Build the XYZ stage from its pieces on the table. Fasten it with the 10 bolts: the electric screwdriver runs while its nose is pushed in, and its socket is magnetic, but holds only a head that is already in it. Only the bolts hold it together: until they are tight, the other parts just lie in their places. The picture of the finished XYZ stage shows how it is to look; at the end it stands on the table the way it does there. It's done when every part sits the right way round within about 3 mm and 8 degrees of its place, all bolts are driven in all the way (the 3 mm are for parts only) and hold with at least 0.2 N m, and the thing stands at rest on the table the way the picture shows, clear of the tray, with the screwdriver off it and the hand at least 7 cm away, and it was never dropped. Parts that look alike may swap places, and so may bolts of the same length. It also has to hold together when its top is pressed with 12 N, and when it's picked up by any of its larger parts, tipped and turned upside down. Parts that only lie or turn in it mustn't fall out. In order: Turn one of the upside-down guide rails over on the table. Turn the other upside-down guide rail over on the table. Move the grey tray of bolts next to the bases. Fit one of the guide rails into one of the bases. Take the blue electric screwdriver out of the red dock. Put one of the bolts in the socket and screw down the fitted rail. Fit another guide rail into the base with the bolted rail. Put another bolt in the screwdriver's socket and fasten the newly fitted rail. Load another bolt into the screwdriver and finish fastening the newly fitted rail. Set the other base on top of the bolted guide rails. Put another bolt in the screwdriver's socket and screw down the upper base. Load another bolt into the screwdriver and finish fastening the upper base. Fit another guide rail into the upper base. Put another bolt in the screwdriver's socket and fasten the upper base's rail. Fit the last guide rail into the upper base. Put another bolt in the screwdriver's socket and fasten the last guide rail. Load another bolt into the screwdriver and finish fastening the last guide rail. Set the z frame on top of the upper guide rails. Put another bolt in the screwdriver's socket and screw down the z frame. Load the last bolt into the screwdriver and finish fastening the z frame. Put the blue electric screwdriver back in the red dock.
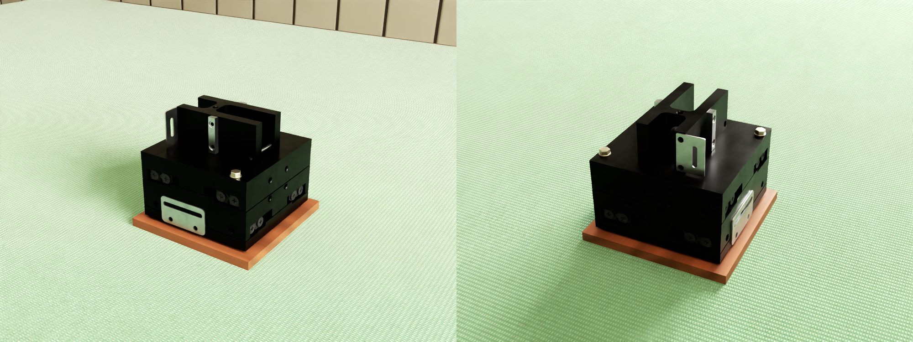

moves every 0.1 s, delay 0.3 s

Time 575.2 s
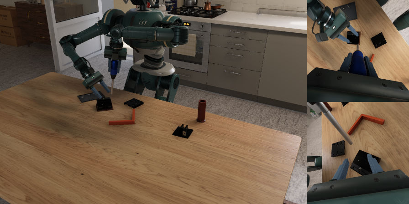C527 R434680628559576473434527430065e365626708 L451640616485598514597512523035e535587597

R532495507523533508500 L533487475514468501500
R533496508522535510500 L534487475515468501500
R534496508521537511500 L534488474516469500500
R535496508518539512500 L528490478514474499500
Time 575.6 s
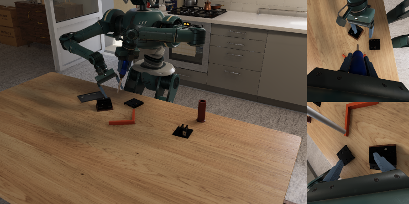C527 R445679631543588481412536470096e369621697 L462635608475594522579507560035e550589599

R534496508516539513500 L519493485510482499500
R531498508513537513500 L510495492506490500500
R526503507510532512500 L504497497
R519514504506523509500 L501499499500499500500
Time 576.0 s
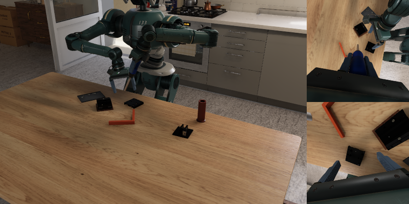C527 R459677635519598490407521529110e383617678 L475631598465589529548491587035e565592605

R510528502503512505500 Le500496501
R504532501501505501500
R502525501
R501515500
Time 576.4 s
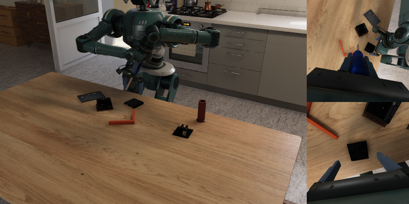C527 R470682638500600499425501566110e402618666 L477630597463588529542488590035e568592607

hold
hold
hold
hold
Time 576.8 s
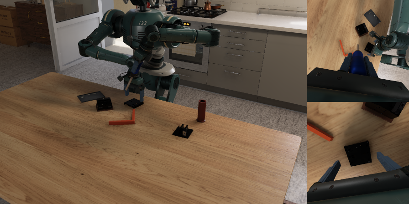C527 R470690638501600499426501567110e403622667 L477630597463588529542488590035e568592607

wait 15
R500500500500500500484
R499503501
R499507501
R498512501
R498515501
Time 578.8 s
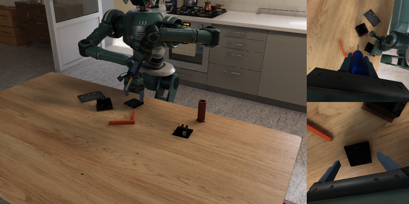C527 R470690638501600499426501567108e403622667 L476630597463588529543488590035e568592607

R499515501
R499513501
R500509500
R500505499e502499499
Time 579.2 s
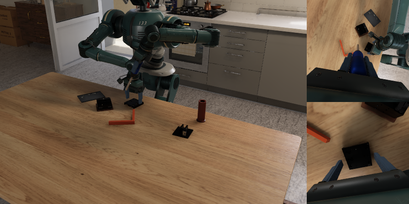C527 R469695639501600499426501567094e403625668 L476630597463588529543488590035e568592607

hold
R500501500
R500501501501500500460
R500500501501500500460
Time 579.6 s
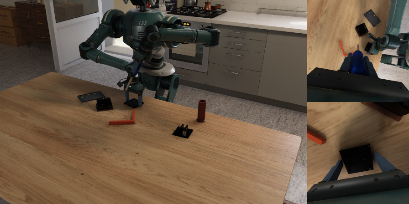C527 R469698638501600499426501567094e404626668 L476630597463588529543488590035e568592607

R500499500500500500460
R500499500500500500460
R500500500500500500490
R500500500500500500490
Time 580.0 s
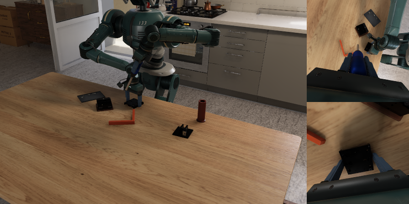C527 R469699639501600500426501567081e404626668 L476630597463588529543488590035e568592607

R500500500499500500490
hold
hold
R500500500500500500500
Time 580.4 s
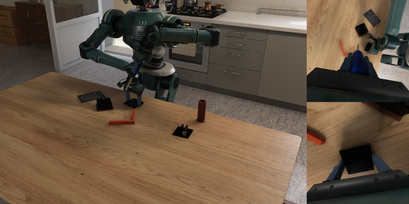C527 R469699639501600500426501567079e404626668 L476630597463588529543488590035e568592607

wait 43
R500496500
R500490501
R497481500500501500500
R492474498499504500500
R480474496499510500500
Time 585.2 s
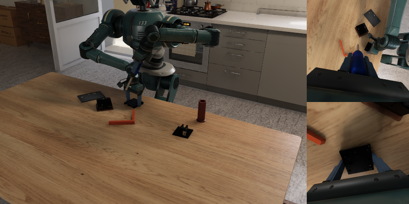C527 R469698639501600500426501567079e403625668 L476630597463588529543488590035e568592607

R465479494498516500500
R455484492497520499500
R451486490497522498500
R450488490497523499500
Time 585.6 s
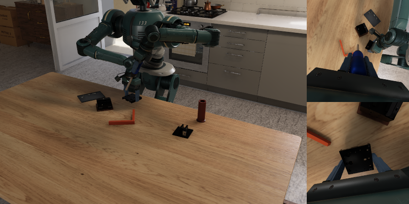C527 R465689638501600499431502572079e399621669 L477630597463588529543488590035e568592607

R451489490497522499500
R458495492497519499500
R469502494498514499500
R483507497499508500500
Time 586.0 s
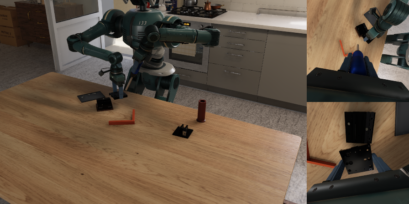C527 R443682634501600493460507592079e381617680 L476630597463588529543488590035e568592607

R493508499
R499506500
hold
hold
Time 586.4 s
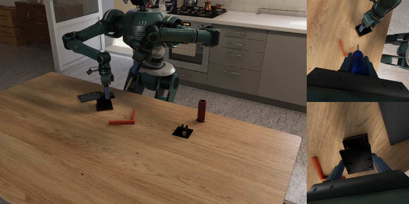C527 R432683632501600491477510597079e377618685 L476630597463588529543488590035e568592607

hold
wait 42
R498500500500500499500
R496500499
R495501498500500499500
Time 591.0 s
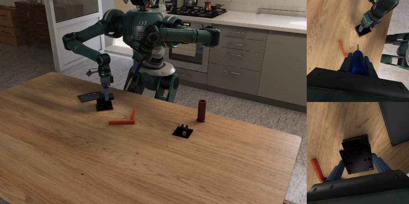C527 R432685631501600490477510597079e377618685 L476630597463588529543488590035e568592607

R495502498500500499500
R495502499
R495502499500500499500
R496502499
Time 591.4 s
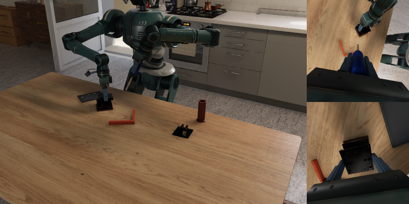C527 R431685631502600491477510597079e376619685 L476630597463588529543488590035e568592607

R498503500
R500504500
R501504500
R501503499
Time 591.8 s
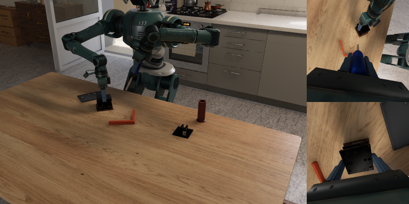C527 R429686630504599491477510597079e375619687 L476630597463588529543488590035e568592607

R501501498
R500500497
R499500497501500500500
R499500497502500500500
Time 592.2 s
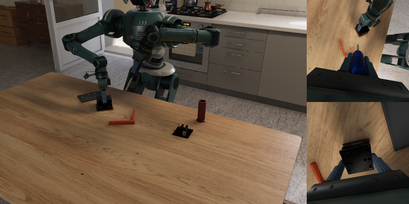C527 R429688630504600491477510597079e376620687 L476630597463588529543488590035e568592607

R500500498503500501500
R500501498503500501500
R500501498503500501500
R500501499503500501500
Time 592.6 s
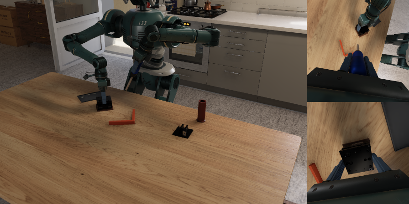C527 R429689630503600495477506597079e377620685 L476630597463588529543488590035e568592607

R500501499
R499501500
R499501500500500500500
R500502500
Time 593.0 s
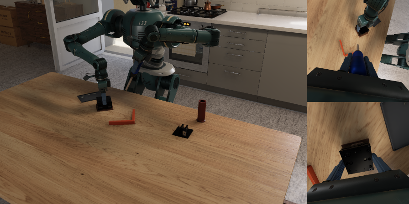C527 R429689630501600500477501597079e379620683 L476630597463588529543488590035e568592607

R500502500
hold
hold
hold
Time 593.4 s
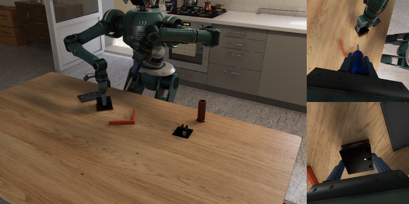C527 R429690630501600500477501597079e379621683 L477630597463588529543488590035e568592607

hold
hold
R500501500500500500514
hold
hold
R500500500
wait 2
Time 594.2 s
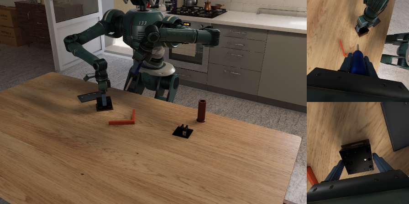C527 R428690630501600499477501597093e379621683 L476630597463588529543488590035e568592607

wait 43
R500495500
R500488501
R500478501
R499472502500497500500
R496474505501488500500
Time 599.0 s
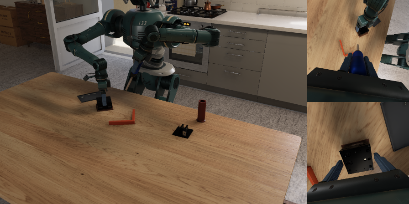C527 R428688630501600499477501597093e379620683 L476630597463588529543488590035e568592607

R492481508501479500500e492484505
R488492512502469500500
R486499515502462500460
R484503516502458500460
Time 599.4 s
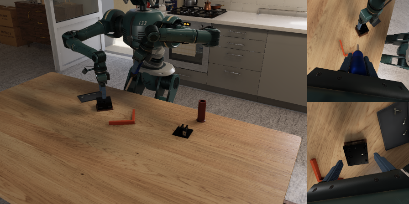C527 R427678632501600500462500592093e376614684 L476630597463588529543488590035e568592607

R484504517502457500460
R484504517502457499460
R484504517502457499460
R485504517503457499460
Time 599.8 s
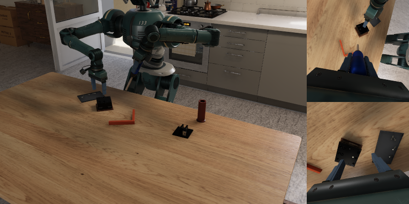C527 R419678638500600503416498555071e371612690 L476630597463588529543488590035e568592607

R485503517503457498460
R485503517503457498466
R484504517503457498500
R484505517504457498500e492494514
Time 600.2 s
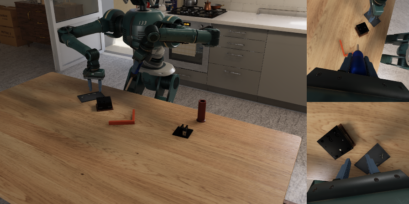C527 R412680644499600507400499495035e367611696 L477630597463588529543488590035e568592607

R484504517504457497500
R485504517504457496500
R485505517504457496500
R485504517504457496500
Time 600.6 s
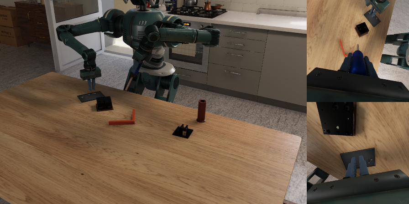C527 R406682650497599510422504437010e363609702 L476630597463588529543488590035e568592607

R484503516504458496500
R484503517504457496500
R485504517505458496500e495494515
R486506515504462496500 Le499502500
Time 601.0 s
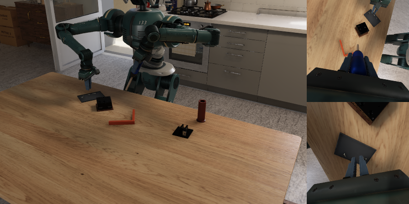C527 R400683657495599514474512404010e360608709 L476630597463588529543488590035e568592607

R488510512504467496500e497499510
R493517509503477497500 Le499505500
R496520504501488498500e501505499
R499521503501496499500
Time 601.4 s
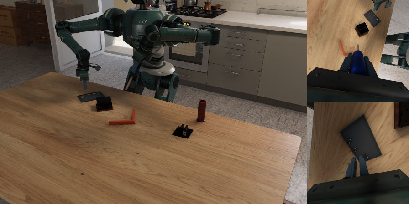C527 R396686663493599516524517404010e359607714 L477630597463588529543488590035e568591607

R500513500500499500500
hold
R500502500
hold
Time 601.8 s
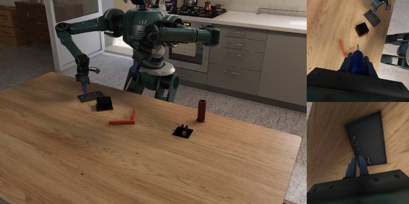C527 R394693664493598517540518410010e359609715 L476630597463588529543488590035e568591607

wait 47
R500500501500502500500
R501499501500505500500
R501499502500507500500
R500500501500508500500
